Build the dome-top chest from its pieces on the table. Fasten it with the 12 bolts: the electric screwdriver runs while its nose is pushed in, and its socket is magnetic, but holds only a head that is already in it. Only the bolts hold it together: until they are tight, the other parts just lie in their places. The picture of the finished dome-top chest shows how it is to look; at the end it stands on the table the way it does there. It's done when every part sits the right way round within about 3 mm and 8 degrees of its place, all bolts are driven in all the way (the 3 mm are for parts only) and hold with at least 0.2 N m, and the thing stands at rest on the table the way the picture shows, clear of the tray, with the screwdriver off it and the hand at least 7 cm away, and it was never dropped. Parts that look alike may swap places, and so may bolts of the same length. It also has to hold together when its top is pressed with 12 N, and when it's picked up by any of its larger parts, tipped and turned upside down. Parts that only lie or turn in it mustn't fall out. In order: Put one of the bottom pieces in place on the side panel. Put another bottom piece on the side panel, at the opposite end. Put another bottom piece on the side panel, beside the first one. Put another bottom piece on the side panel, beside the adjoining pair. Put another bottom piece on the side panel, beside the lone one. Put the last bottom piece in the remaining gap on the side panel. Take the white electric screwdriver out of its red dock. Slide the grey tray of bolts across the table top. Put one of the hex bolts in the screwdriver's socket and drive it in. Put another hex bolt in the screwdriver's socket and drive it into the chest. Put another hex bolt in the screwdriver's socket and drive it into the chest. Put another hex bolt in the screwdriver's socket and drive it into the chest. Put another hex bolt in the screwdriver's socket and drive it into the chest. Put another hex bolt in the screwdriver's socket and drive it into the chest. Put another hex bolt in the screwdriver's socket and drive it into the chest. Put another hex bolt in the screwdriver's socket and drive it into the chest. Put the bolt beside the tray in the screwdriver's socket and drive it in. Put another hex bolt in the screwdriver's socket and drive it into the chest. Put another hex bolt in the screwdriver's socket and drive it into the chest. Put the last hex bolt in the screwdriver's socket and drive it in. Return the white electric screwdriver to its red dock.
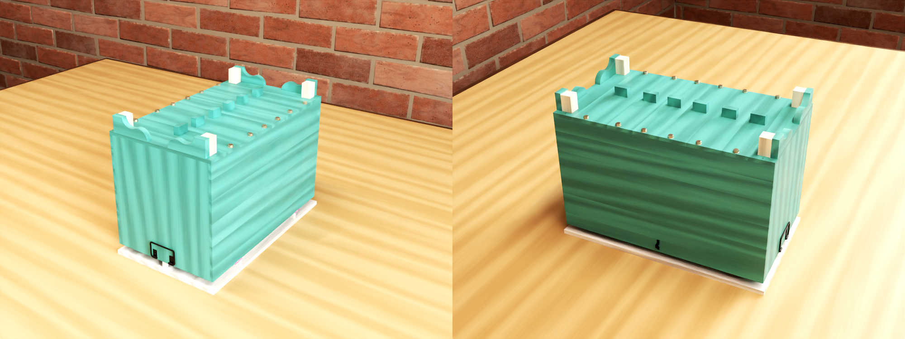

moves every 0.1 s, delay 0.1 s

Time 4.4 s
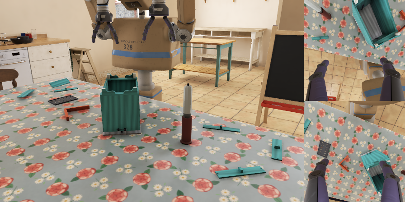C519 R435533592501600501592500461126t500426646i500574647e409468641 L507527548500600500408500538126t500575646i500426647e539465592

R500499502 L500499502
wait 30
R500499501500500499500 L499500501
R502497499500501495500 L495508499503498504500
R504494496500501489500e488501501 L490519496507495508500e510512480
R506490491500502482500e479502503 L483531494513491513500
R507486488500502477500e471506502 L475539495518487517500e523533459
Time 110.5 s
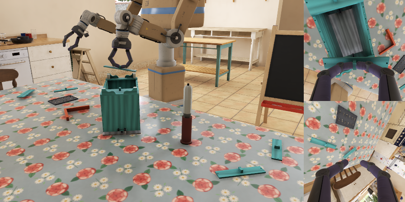C519 R364547648444574462468439427029t500477646i500522646e446529702 L460564550492600496401493509003t500511629i500491630e525530571

L502523502506484492500
L501520500
L501512500
L502505500
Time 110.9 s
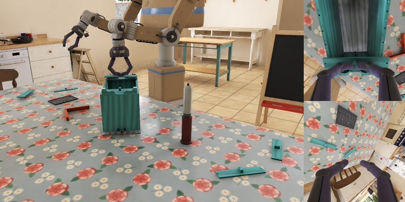C519 R364547648444574462468439427029t500477646i500522646e446529702 L460574551502600503400503490003t500511629i500491630e520528573

L501500500
hold
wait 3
L502499500500499500500
hold
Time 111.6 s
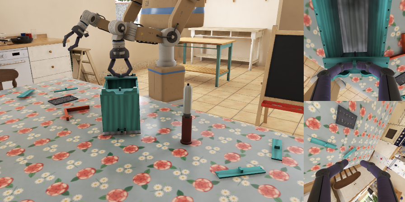C519 R364547648444574462468439427029t500477646i500522646e446529702 L460574551502600503400502491003t500511629i500491630e520529573

hold
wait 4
Lt500496498
L501500500500500498500i500507496
L501502500499500496500
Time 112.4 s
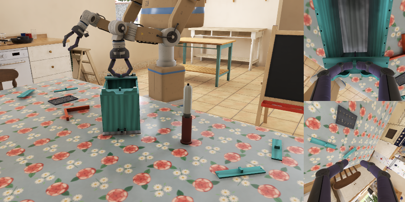C519 R364547648444574462468439427029t500477646i500522646e446529702 L460574551502600503401502490003t500511629i500491630e520529573

L501502500t500497498
L502502499i500506496
Li500506497
hold
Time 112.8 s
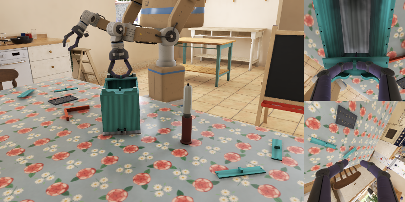C519 R364547648444574462468439427029t500477646i500522646e446529702 L460575551506600502401506490003t500511629i500491630e519528572

hold
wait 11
L501499501
L501500501
L501501501
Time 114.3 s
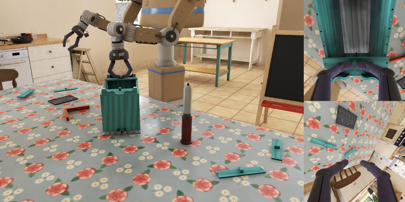C519 R364547648444574462468439427029t500477646i500522646e446529702 L460576551505600502401506490003t500511629i500491630e519528573

L502501500500500501500
L501501500t500497499
hold
L501500501
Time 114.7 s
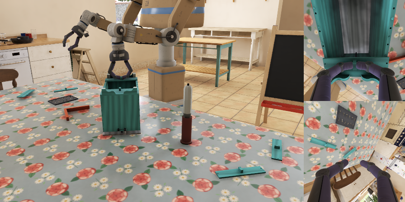C519 R364547648444574462468439427029t500477646i500522646e446529702 L460577551505600502401505490003t500511630i500491630e520528573

L501500501
L501501501
L501499500
hold
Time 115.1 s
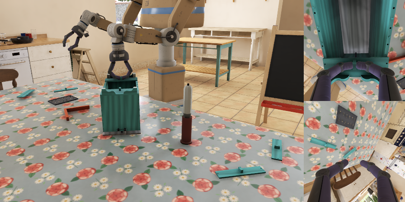C519 R365547648444574462468439427029t500477646i500522646e446529702 L460577551505600502401505490003t500511629i500491630e520528573

hold
hold
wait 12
L501499501
L502498500500501500500
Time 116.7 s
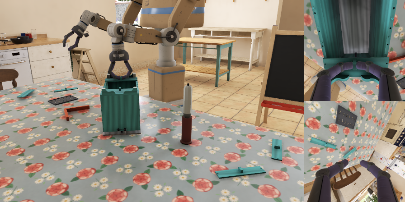C519 R364547648444574462468439427029t500477646i500522646e446529702 L460577551505600502401505490003t500511630i500491630e520528573

hold
L502499499
hold
hold
